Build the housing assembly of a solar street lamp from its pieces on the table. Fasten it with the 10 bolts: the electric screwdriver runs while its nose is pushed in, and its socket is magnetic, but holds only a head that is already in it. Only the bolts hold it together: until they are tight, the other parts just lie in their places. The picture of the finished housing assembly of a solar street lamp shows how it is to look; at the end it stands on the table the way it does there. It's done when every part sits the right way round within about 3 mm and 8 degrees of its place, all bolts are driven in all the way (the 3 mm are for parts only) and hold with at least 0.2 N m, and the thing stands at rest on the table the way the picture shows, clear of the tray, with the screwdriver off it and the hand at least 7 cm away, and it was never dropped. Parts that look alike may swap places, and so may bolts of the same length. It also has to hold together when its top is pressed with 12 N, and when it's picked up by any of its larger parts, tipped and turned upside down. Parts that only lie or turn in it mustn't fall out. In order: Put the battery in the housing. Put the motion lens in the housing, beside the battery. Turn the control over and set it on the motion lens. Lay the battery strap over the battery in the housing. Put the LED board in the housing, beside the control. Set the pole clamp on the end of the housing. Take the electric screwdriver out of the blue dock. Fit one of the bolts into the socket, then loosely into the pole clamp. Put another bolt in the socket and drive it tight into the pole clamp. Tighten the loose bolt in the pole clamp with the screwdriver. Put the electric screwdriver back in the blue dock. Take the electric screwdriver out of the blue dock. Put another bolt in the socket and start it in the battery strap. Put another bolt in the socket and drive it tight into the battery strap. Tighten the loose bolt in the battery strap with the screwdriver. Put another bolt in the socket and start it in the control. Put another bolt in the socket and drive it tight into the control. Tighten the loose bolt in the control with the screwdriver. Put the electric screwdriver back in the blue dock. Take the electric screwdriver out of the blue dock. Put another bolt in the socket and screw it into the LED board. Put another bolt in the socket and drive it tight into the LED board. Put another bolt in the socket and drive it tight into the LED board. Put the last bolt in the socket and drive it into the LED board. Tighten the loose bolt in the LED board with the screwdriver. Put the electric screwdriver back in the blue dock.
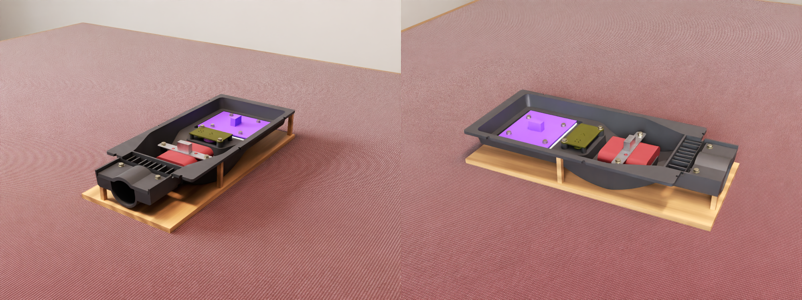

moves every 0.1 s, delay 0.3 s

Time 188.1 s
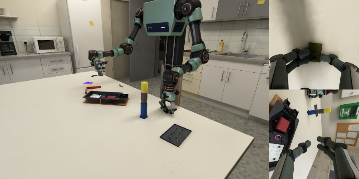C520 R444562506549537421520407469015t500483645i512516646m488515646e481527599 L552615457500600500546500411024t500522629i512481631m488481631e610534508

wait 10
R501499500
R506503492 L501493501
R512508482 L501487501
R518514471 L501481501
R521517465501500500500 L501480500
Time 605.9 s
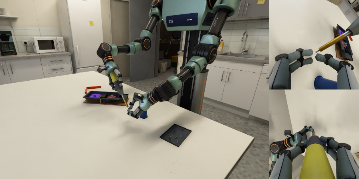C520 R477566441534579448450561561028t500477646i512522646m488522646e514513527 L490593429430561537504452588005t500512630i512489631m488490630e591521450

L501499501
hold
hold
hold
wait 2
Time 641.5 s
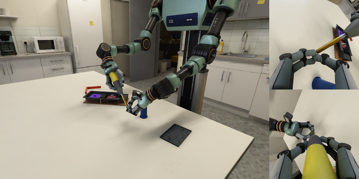C520 R477565442535576445415550516028t500478645i512523646m488523646e513513528 L489591430431562536503453588000t500504629i512496630m488497630e591522452

R501498500511520486500
R501498501512520487500
R501498501512520486500
R501498500511520486500
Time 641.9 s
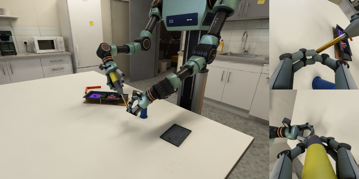C520 R477566442535577446423556531028t500478645i512523646m488523646e513513528 L489591430431562536503453588000t500504629i512496630m488497630e591522452

R501498500511520487500
R501498501512520487500
R501498501512520487500
R501498501511520486500
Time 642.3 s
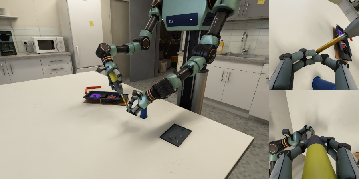C520 R477566442536578449452562562028t500478645i512523646m488523646e513512527 L489591430431562536503453588000t500504629i512496630m488497630e591522452

R501498501510518487500
R500498501508513491500
hold
R501498501498496503500
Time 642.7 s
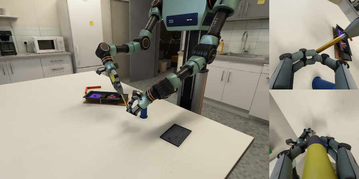C520 R476566442537579451485557581028t500478645i512523646m488523646e512512527 L489591430431562536503453588000t500504629i512496630m488497630e591522452

R502498501493488509500i500479492
R502498501489482513500
R502498501488479515500
R501498502488478515500
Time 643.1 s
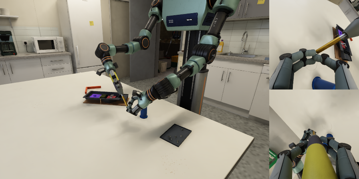C520 R476566442538579452496553585028t500478645i512523646m488522646e512512527 L489591430431562536503453588000t500504629i512496630m488497630e591522452

R501498501488479515500
R501499501492486510500
hold
R501498501500499501500
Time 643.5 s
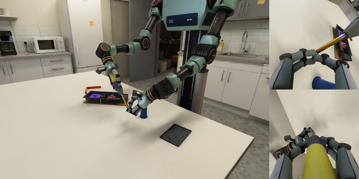C520 R476566442536579450467561572028t500478645i512523646m488522646e513512527 L489591430431562536503453588000t500504629i512496630m488497630e591522452

L501498501
hold
hold
hold
hold
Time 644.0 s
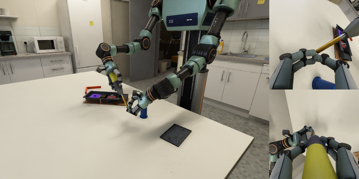C520 R477566442535578449449562560028t500478645i512523646m488522646e513512527 L489591430431562536503453588000t500504629i512496630m488497630e591522452

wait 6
L501499501t500495497
Lt500499498i500502498m500500499
Lt500504500i500497500m500496500
Lt500507501i500494500m500493501
Lt500507501i500493501
Lt500506501i500494500
Li500497500
Rt500522491 Lt500501500i500499500
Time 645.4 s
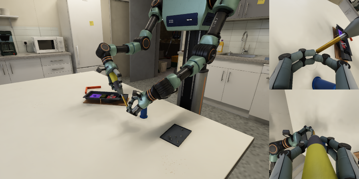C520 R477566442535578449449562560028t500478645i512523646m488522646e513512527 L489591430431562536503453588000t500506629i512495630m488495630e591522452

Li500501500
L501500500t500499500
L502501500
L502501499
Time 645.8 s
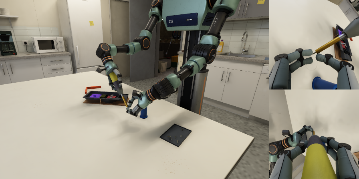C520 R477566442535579449449562560028t500478645i512523646m488522646e513512527 L489591430431562536503453588006t500513630i512488631m488490631e591522452

L503502498
L503502497
L504503498
L503503498
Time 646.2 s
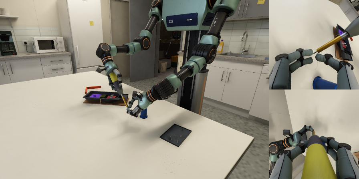C520 R477566442535579449449562560028t500478645i512523646m488522646e513512527 L489592430431562536503453588005t500512630i512489631m488490631e591521452

L503503498
hold
hold
Rm500480493
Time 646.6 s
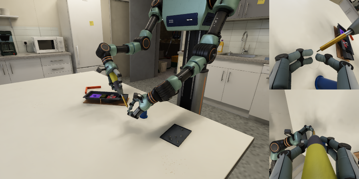C520 R477566442535579449449562560028t500478645i512523646m488522646e513512527 L490594428431562536503453588005t500512630i512489631m488490631e590521450

hold
hold
hold
hold
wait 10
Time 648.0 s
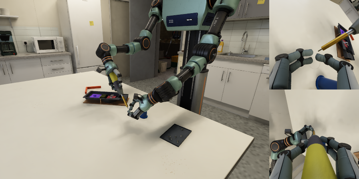C520 R477566442535579449449562560028t500478645i512523646m488522646e513512527 L490594428431562536503453588005t500512630i512489631m488490631e590521450

hold
hold
hold
hold
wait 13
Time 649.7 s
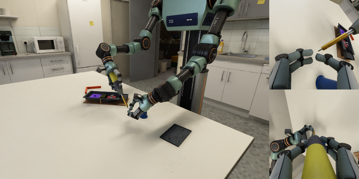C520 R477566442535579449449562560028t500478645i512523646m488522646e513512527 L490594428431562536503453588005t500512630i512489631m488490631e590521450

hold
hold
hold
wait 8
R501497503500500501500 L503497500
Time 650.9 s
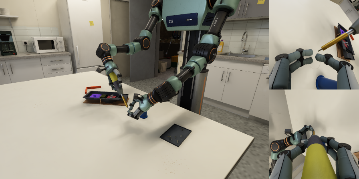C520 R477566442535579449449562560028t500478645i512523646m488522646e513512527 L490594428431562536503453588005t500512630i512489631m488490631e590521450

R499497514501498504500 L509490498
R496497527504495508500 L518485495500500499500
R491497541506493512500 L528492494501499493500
R488496548508491514500 L534503495501499486500
R486498553509490515500 L535510494501498482500
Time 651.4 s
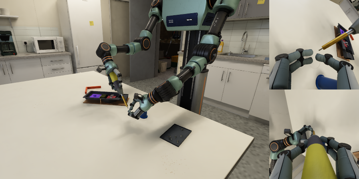C520 R477566442534579449449561560028t500478645i512523646m488522646e514514528 L491594428431562536503453588005t500512630i512489631m488490631e592522450

R486498552509489515500 L534511492500497481500
R487498552510489515500 L534511489499496481500
R488497552511489514500 L536511488498495481500
R489497552511489514500 L536508488498494481500
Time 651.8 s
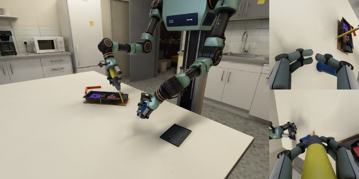C520 R472566462523589462431543558028t500478645i512523646m488522646e517519537 L504593425441572536494452588005t500512630i512489631m488490631e599524452

R488498553511488513500 L536506487497493482500
R488498553512488512500 L534504485496493482500
R487498552512488512500 L535504485496492482500
R490500543510490510500 L533501485495491484500
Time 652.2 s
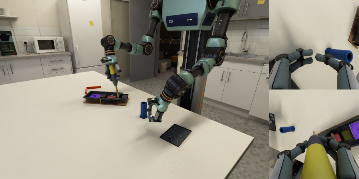C520 R466566484509597477416520551028t500478645i512523646m488522646e520523546 L519599420460586531476458587005t500512630i512489631m488490631e603525451

R492503534509492508500 L535500485494490484500
R497506519 L534498485494490484500
R499508508 L533497485494489485500
R501505501 L531494484493489486500
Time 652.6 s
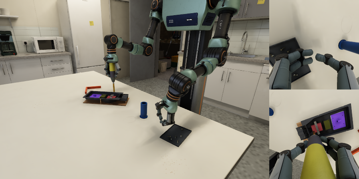C520 R461567505495600493407498538028t500478645i512523646m488522646e521525557 L533602413479595522458471586005t500512630i512489631m488490631e606526451

R501502500501500500500 L530494484492489486500
L525499487493491489500
L519507491495493492500
R501497500 L511512496497496495500
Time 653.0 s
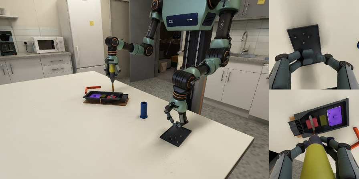C520 R460570510492600497406494534028t500478646i512523646m488522646e522526560 L545602406495599513443487581005t500512630i512489631m488490631e609526451

L504513499
L501508501
hold
hold
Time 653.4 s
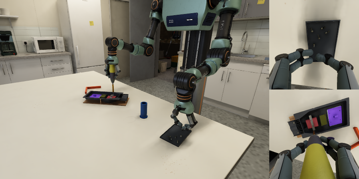C520 R460570510492600498406493534028t500478646i512523646m488522646e523526560 L555604401509599504432503573005t500512630i512489631m488490631e609526450

L501499501
hold
hold
hold
hold
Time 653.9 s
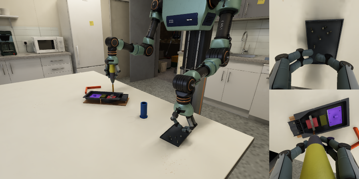C520 R460570510492600498406493534028t500478646i512523646m488522646e523526560 L555606401510599504432504573005t500512630i512489631m488490631e608526450

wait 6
R500498499
R499499496
R499500495
R500500495
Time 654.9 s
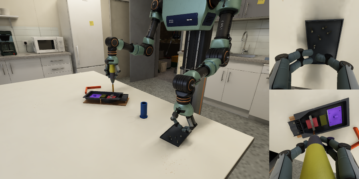C520 R460570510492600498406493534028t500478646i512523646m488522646e523526560 L555606401510599504432504573005t500512630i512489631m488490631e608526450

R500501498
R501501500
R501500501
R501499501
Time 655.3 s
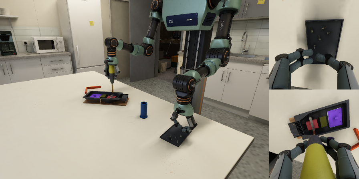C520 R459571508492600498406493534028t500478646i512523646m488522646e522526558 L555606401510599504432504573005t500512630i512489631m488490631e608526450

R501499500
R501500500
hold
R501500501
